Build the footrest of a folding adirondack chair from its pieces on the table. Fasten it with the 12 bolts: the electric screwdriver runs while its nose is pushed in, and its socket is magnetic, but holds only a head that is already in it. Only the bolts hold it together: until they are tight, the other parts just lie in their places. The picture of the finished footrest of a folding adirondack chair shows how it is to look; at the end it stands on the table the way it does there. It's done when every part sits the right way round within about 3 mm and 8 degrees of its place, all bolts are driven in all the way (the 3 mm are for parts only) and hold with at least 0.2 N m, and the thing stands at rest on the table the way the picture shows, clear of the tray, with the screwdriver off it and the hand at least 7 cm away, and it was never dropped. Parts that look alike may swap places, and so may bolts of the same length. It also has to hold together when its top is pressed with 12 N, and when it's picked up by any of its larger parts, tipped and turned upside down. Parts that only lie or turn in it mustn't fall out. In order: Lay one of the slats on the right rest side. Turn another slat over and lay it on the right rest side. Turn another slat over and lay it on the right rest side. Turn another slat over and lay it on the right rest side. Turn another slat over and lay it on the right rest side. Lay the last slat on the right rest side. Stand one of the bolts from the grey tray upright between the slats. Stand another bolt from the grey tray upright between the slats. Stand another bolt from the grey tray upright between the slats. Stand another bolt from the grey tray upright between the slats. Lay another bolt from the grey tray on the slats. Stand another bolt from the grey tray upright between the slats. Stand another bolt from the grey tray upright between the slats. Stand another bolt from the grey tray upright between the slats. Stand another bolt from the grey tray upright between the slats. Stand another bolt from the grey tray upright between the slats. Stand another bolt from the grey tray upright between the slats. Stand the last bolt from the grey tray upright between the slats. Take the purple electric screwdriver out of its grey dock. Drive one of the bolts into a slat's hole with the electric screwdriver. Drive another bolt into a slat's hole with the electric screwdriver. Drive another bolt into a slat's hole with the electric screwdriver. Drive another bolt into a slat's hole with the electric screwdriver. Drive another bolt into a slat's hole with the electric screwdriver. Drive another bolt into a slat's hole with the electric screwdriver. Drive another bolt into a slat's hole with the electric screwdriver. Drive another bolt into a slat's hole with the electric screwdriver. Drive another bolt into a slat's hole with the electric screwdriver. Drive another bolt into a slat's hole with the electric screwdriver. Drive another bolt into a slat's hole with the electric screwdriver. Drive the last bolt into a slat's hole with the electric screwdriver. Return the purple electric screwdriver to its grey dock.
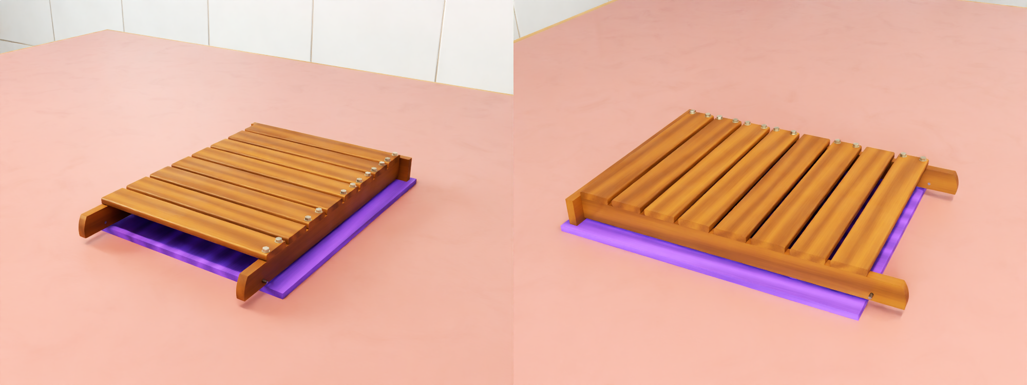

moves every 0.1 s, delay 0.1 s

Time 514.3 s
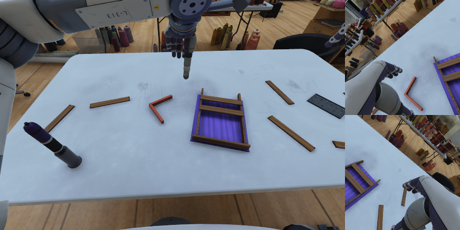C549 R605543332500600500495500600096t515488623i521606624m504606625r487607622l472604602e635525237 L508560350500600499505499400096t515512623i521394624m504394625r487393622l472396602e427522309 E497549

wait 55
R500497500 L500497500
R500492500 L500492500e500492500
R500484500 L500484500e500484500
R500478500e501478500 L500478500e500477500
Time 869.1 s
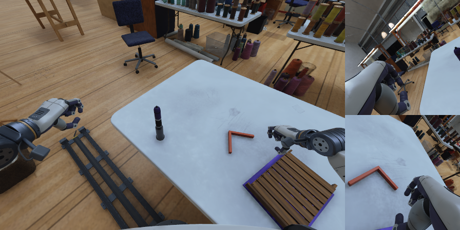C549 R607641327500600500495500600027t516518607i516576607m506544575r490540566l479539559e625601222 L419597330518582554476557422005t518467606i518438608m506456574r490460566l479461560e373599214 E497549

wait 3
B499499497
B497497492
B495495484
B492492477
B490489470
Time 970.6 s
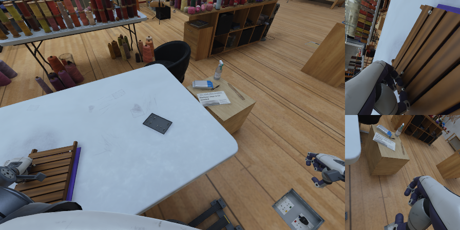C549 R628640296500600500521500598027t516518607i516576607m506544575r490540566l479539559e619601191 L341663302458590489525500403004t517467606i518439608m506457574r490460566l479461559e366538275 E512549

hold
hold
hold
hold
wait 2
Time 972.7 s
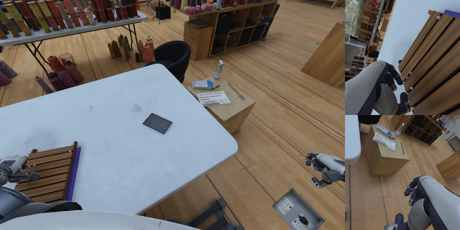C549 R628640296500600500521500598027t516518607i516576607m506544575r490540566l479539559e619601191 L340655301458590493525504403008t517470606i518436608m506457575r490460566l479461559e369531276 E512549

L494449477517498503500
L493449477518497503500
L492449476518497503500e505476484
L491449476518497503500e502475472
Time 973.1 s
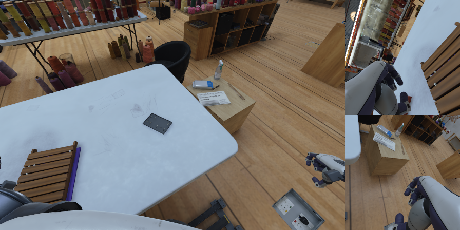C549 R628640296500600500521500598027t516518607i516576607m506544575r490540566l479539559e619601191 L338635293454588511528527408007t517469606i518437608m506457575r490460566l479461559e373520275 E512549

L491448476518497504500i500501500e502474461
L492450477518497504500t500499499i500502499m500500499e503475454
L493452478517497503500t500496498i500504498m500500497r500500497l500500498e506475451
L496456484516497502500t500499500i499500500m500499500r499500500l500500501e509477454
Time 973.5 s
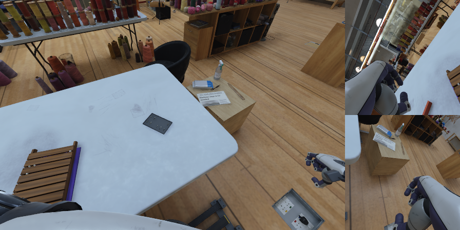C549 R628640296500600500521500598027t516518607i516576607m506544575r490540566l479539559e619601191 L334612283448579532529552420006t517468606i518438608m506457574r490460566l479461559e375507257 E512549

L501461493514497502500i500499501m500500501r500500501l500500501e512479460
L506467504512497501500l500500501
L510472513510496501500
L515480522508496500500
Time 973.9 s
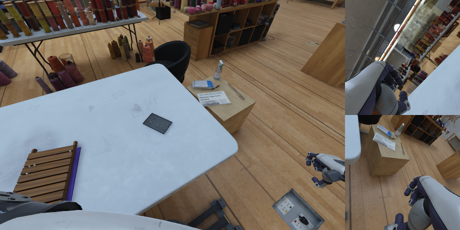C549 R628640296500600500521500598027t516518607i516576607m506544575r490540566l479539559e619601191 L334598281445572543531565431005t517467606i518438608m506457574r490460566l479461560e379501247 E512549

L519487530506496499500
L524494537503496498500
L527498544502496498500
L529501548501496497500e492509495
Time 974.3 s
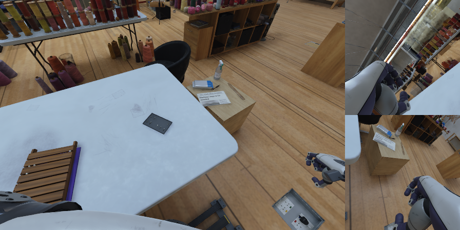C549 R628640296500600500521500598027t516518607i516576607m506544575r490540566l479539559e619601191 L341592292443569545536570438005t517467606i518438608m506457574r490460566l479461560e382497244 E512549

L530503550501496497500
L529502549501496497500
R500500500 L527502548500496497500
L527502549500496497500
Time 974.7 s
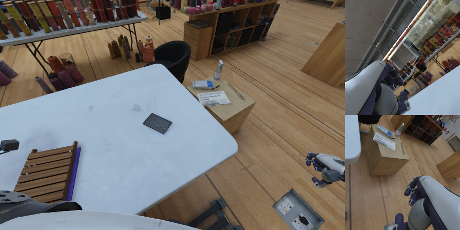C549 R628640296500600500521500598027t516518607i516576607m506544575r490540566l479539559e619601191 L353593311443570543542569441005t517467606i518438608m506457574r490460566l479461560e377502244 E512549

L528502549501496497500e480533522
L529503549501496497500
L530503549501496497500
L529503550501496498500
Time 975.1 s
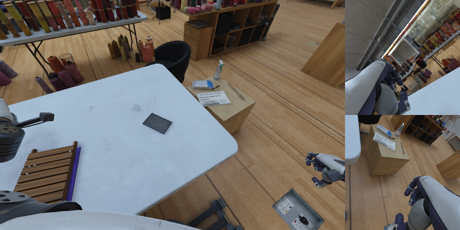C549 R628640296500600500521500598027t516518607i516576607m506544575r490540566l479539559e619601191 L365594333444573539549567444005t517467606i518438608m506457574r490460566l479461560e367520254 E512549

L530503551501496498500
L530503550501496497500
L529502549501496497500
L527502547501496497500
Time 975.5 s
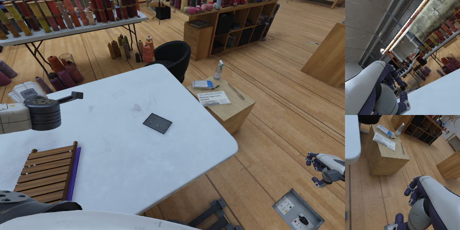C549 R628640296500600500521500598027t516518607i516576607m506544575r490540566l479539559e619601191 L376595350445575537554566447005t517467606i518438608m506457574r490460566l479461560e363542264 E512549

L527502548501496498500
L529502548501496498500
L530501548501496498500
L531501548502496498500
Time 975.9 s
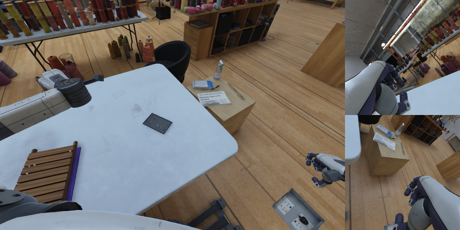C549 R628640296500600500521500598027t516518607i516576607m506544575r490540566l479539559e619601191 L388596371446577534560563451005t517467606i518438608m506457574r490460566l479461560e374583283 E512549

L530502550502497498500
L530503550501497497500
L530503549501496497500
L531505545501496497500
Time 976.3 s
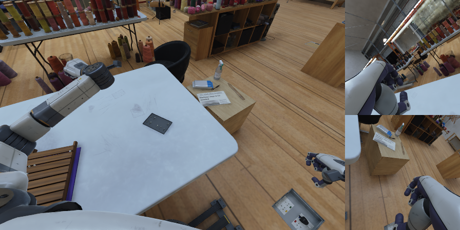C549 R628640296500600500521500598027t516518607i516576607m506544575r490540566l479539559e619601191 L399597390447579531565561455005t517467606i518438608m506457574r490460566l479461560e394593302 E512549

L531509539501497497500
L530513529500498496500e537500524
L529517519499498494500
L529521510498498493500
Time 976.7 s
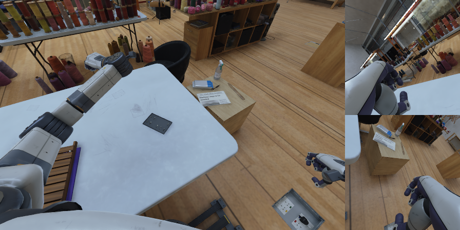C549 R628641296500600500521500598027t516518607i516576607m506544575r490540566l479539559e619601191 L411601404450582529570558458005t517467606i518438608m506457574r490460566l479461560e410594312 E512549

L529526502496499492500
L529531493496500492500
L529535485495500491500
L529539479495500490500
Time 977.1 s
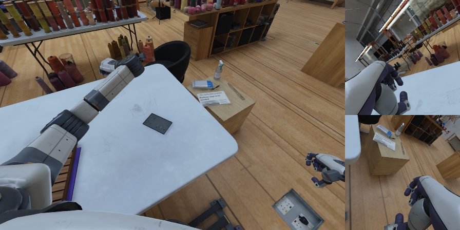C549 R628641296500600500521500598027t516518607i516576607m506544575r490540566l479539559e619601191 L422610405457587524576549457005t517467606i518438608m506457574r490460566l479461560e416597314 E512549

L528541476494500489500
L528542475494500490500e507520489
L529541476494500490500
L530540476494500490500
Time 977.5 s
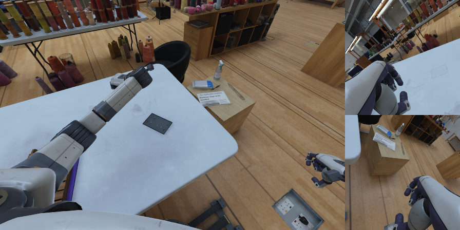C549 R628640296500600500521500598027t516518607i516576607m506544575r490540566l479539559e619601191 L435628395471594517582533454005t517467606i518438608m506457574r490460566l479461560e421606308 E512549

L530540475494500489500
L530540475494500490500
L530540475494500490500
L528538477494500490500e511515487
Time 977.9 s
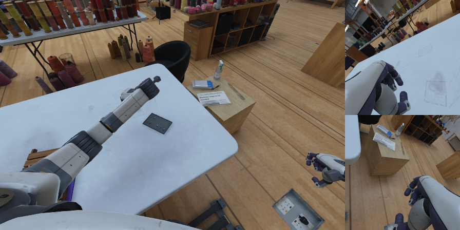C549 R628640296500600500521500598027t516518607i516576607m506544575r490540566l479539559e619601191 L446642386483598510585520452005t517467606i518438608m506457574r490460566l479461560e425613304 E512549

L526536478495500491500
L523532481495500492500
L519526486496500493500
L512518491497500495500
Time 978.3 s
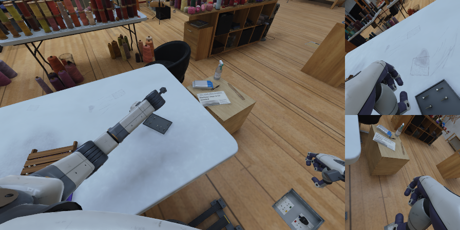C549 R628640296500600500521500598027t516518607i516576607m506544575r490540566l479539559e619601191 L458658376497600502587504451005t517467606i518438608m506457574r490460566l479461560e430620298 E512549

L508513494498500497500
L505508496
L504504497500500499500
hold
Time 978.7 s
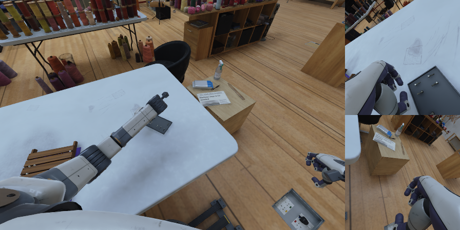C549 R628640296500600500521500598027t516518607i516576607m506544575r490540566l479539559e619601191 L461662374500600500587500451005t517467606i518438608m506457574r490460566l479461560e431621296 E512549

hold
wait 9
L500501500
hold
hold
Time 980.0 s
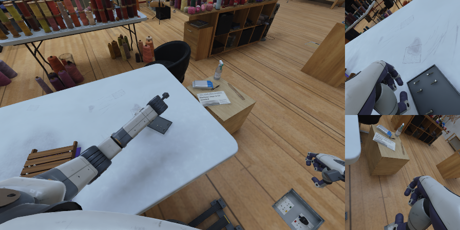C549 R628640296500600500521500598027t516518607i516576607m506544575r490540566l479539559e619601191 L462662374501600500587499451005t517467606i518438608m506457574r490460566l479461560e431621296 E512549

L500500500
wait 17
L501500501500503500500
L503501503500507500500t500501500
L506503507500513500500
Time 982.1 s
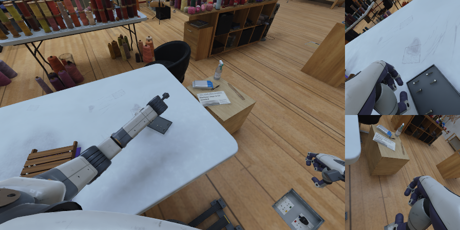C549 R628640296500600500521500598027t516518607i516576607m506544575r490540566l479539559e619601191 L462663374501600500585500448005t517468606i518438608m506457574r490460566l479461560e431621296 E512549

L508504511501519500500
L509505513501523501500
L509506514501524501500t500501500i500499499
L509507514501525500500e486494503
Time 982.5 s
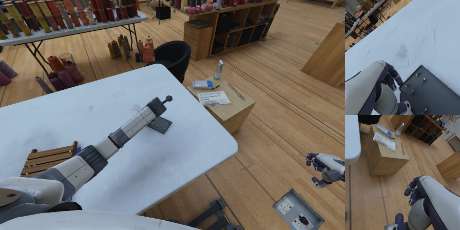C549 R628640296500600500521500598027t516518607i516576607m506544575r490540566l479539559e619601191 L466665379500600501567501426006t517468606i518438608m506457574r490460566l479461560e427620296 E512549

L509506514501524500500i500499500
L509506513501524500500
L509506512501523500500
L507505511501520500500
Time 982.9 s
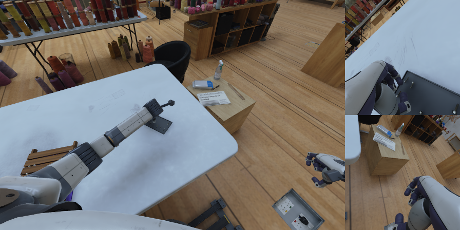C549 R628640296500600500521500598027t516518607i516576607m506544575r490540566l479539559e619601191 L469667384500600502543502410007t517469606i518437608m506457574r490460566l479461560e424618297 E512549

L505504509501515500500
L503506506501510500500
L502510503
L501511501500502500500
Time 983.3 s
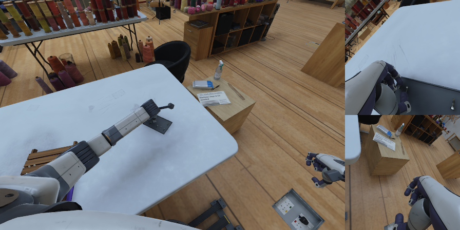C549 R628640296500600500521500598027t516518607i516576607m506544575r490540566l479539559e619601191 L471670387500600503525503403007t517469606i518437608m506457574r490460566l479461560e422617298 E512549

L500512500
L500509500
L500506500t500498500i500502500
L500503499i500502500r500500499
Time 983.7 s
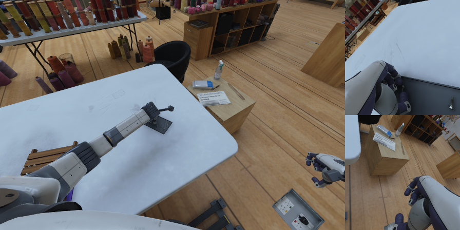C549 R628640296500600500521500598027t516518607i516576607m506544575r490540566l479539559e619601191 L471673387500600503524503403007t517469606i518437608m506457574r490460566l479461560e423617298 E512549

L500504499t500496499i500504499m500500498r500500498l500500498
Lt501494498i501505498m500500497r500500497l501500497
Li501505498m500500497r500500497
Lt501496499m500500497r500500497l501499497
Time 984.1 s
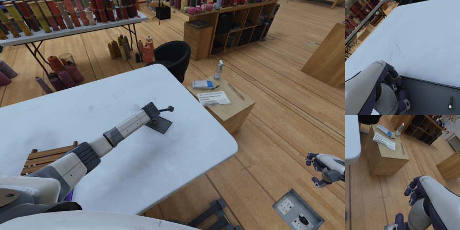C549 R628640296500600500521500598027t516518607i516576607m506544575r490540566l479539559e619601191 L471673387500600503524503403000t518463604i519442605m507457571r490460564l479461557e423618298 E512549

Li500502500m500500497r500500497
Lt500498500i500502500m500500497r500500497l500500498
Lt500498500i500502500m500500497r500500497l500500498
Lt500498500i500502500m500500497l500500498
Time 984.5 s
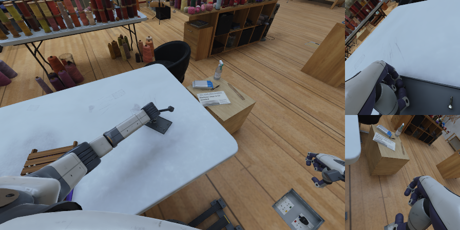C549 R628640296500600500521500598027t516518607i516576607m506544575r490540566l479539559e619601191 L471674387500600503524503403000t518460604i519445605m507457568r491460560l479460554e423618298 E512549

Lt500498500i500502501m500500497r500499497l500499498
L500500500i500503500m500500497l500499498
L500498499t500497499m500499498
L500495499i501503499m500499498r499499499l500499499
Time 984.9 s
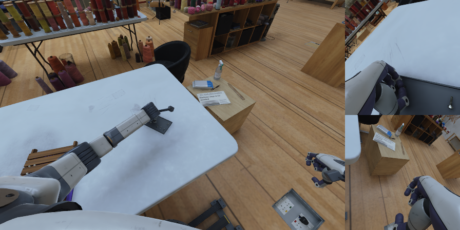C549 R628640296500600500521500598027t516518607i516576607m506544575r490540566l479539559e619601191 L471673387500600503524503403000t518460604i519446606m507456564r491459557l479459552e423618298 E512549

L499492500t500496499i501503499m500499499r499499499
L499491501i501504499m500499499
L500492500r500499499e496496503
Lt500496498i500505498
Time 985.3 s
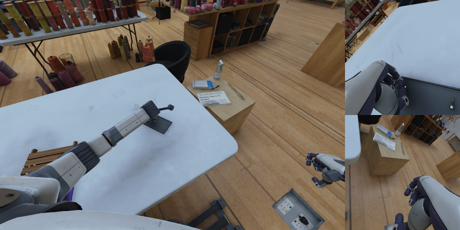C549 R628640296500600500521500598027t516518607i516576607m506544575r490540566l479539559e619601191 L471670387500600503524503403000t518459605i520446607m507455563r490458556l478458551e422617298 E512549

Lt500495498r500499499
hold
hold
Li501505497
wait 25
Li501506496
hold
hold
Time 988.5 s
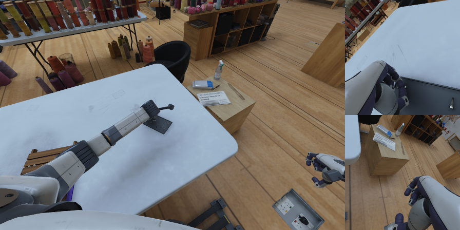C549 R628640296500600500521500598027t516518607i516576607m506544575r490540566l479539559e619601191 L471670387500600503524503403000t518459606i519446607m507455563r490457556l478458551e421616299 E512549

hold
hold
Lt501496498
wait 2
L500499500
L500493500
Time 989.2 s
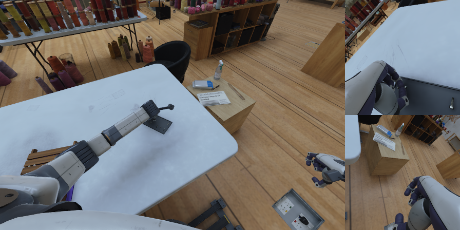C549 R628640296500600500521500598027t516518607i516576607m506544575r490540566l479539559e619601191 L471670387500600503524503403000t518459606i519446607m507455563r490457556l478458551e421616299 E512549

L500484500
L499474496501500498500
L497467491501500495500
L494461480501500492500
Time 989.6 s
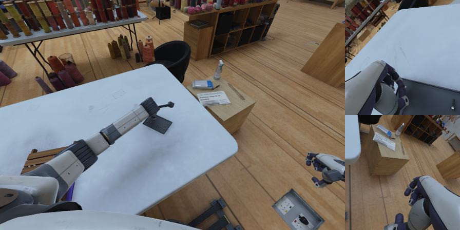C549 R628640296500600500521500598027t516518607i516576607m506544575r490540566l479539559e619601191 L471664386501600503524503403000t518459606i519446607m507455563r490457556l478458551e420616299 E512549

L490457471502500489500
L486459465502501487500e457493477
L482462464502501487500
L476470466501500489500
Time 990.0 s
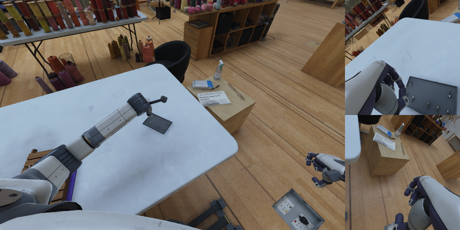C549 R628640296500600500521500598027t516518607i516576607m506544575r490540566l479539559e619601191 L467646375516598506524502403000t518459606i519447607m507455563r490457556l478458551e402613290 E512549

L471479468501500490500
L463489470500500492500
L457497471500501493500
L452503472500501495500
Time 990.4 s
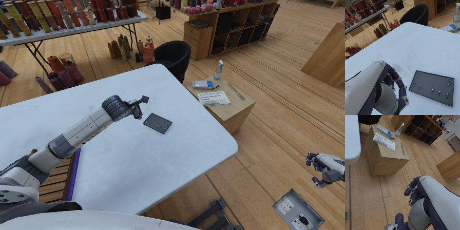C549 R628640296500600500521500598027t516518607i516576607m506544575r490540566l479539559e619601191 L455639362528596508524501403000t518459606i519447607m507455563r490457556l478458551e384606276 E512549

L451505474501500495500e453453460
L454505477501500496500
L461504481500500497500e466442477
L465504483500500497500
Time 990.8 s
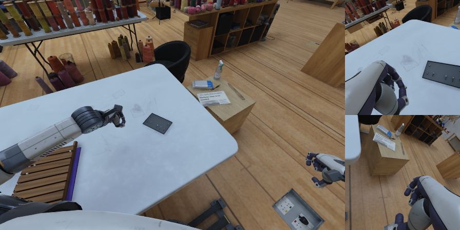C549 R628640296500600500521500598027t516518607i516576607m506544575r490540566l479539559e619601191 L437640353534594509524501403000t518459606i519447607m507455563r490457556l478458551e368586262 E512549

L469504484500500497500e481452485
L473505485e489474480
L475505485500501498500e495494472
L473505485500500498500e499507464
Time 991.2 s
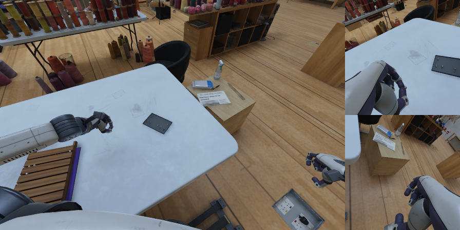C549 R628640296500600500521500598027t516518607i516576607m506544575r490540566l479539559e619601191 L427641347537592510524500403000t518459606i519447607m507455563r490457556l478458551e363573257 E512549

L465506481500500497500e502514453
L455506477500500497500e506514445
L448507473500500497500e508510443
L446507473501500496500e510506449
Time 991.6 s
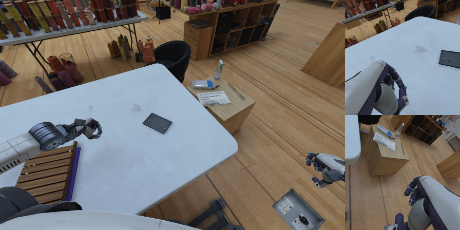C549 R628640296500600500521500598027t516518607i516576607m506544575r490540566l479539559e619601191 L411644339541591509524499403000t518459606i519447607m507455563r490457556l478458551e364578234 E512549

L447508473501500496500e512508456
L448507474501500496500e517518459
L448507474501500497500e524532463
L449506475501500496500e530542472
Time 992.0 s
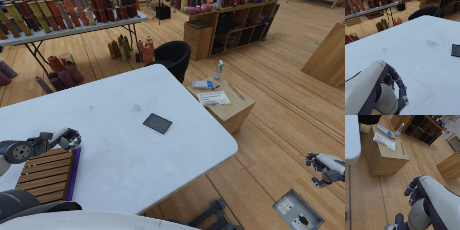C549 R628641296500600500521500598027t516518607i516576607m506544575r490540566l479539559e619601191 L393646329546588511524499403000t518459606i519447607m507455563r490457556l478458551e368582221 E512549

L449508474501501496500e529540482
L451510474
L453513474500501498500
L454514474
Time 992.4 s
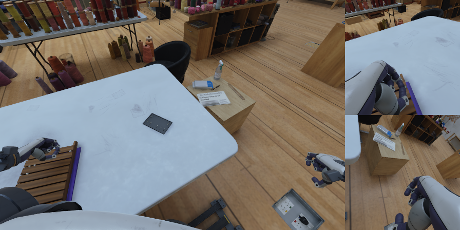C549 R628641296500600500521500598027t516518607i516576607m506544575r490540566l479539559e619601191 L371649318550586512524500403000t518459606i519447607m507455562r490457556l478458551e379596213 E512549

L455516474
L457517476
L464515480
L471512484
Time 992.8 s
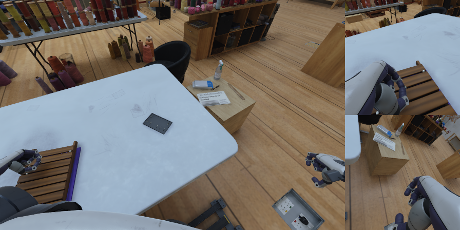C549 R628641296500600500521500598027t516518607i516576607m506544575r490540566l479539559e619601191 L353656308551585512523500403000t518459606i519447607m507455562r490457556l478458551e380599215 E512549

L480508489
L487505493
L492503496
L495502497
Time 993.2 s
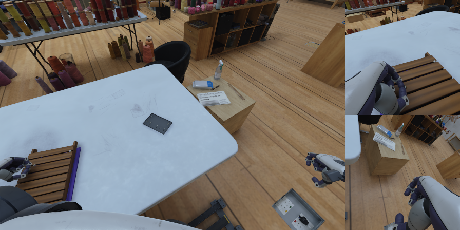C549 R628641296500600500521500598027t516518607i516576607m506544575r490540566l479539559e619601191 L346659304551585512523500403000t518459606i519447607m507455562r490457556l478458551e379600217 E512549

hold
L499500500
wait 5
Lt500496499
hold
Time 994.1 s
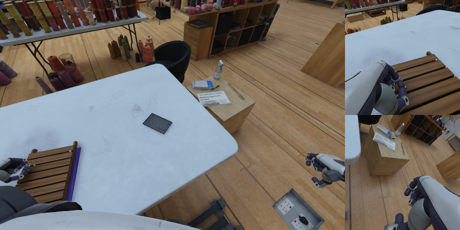C549 R628641296500600500521500598027t516518607i516576607m506544575r490540566l479539559e619601191 L345659304551585512523500403000t518459606i519447607m507455562r490457556l478458551e379600218 E512549

hold
Lt500496498
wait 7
L499504499
L497509498500499500500
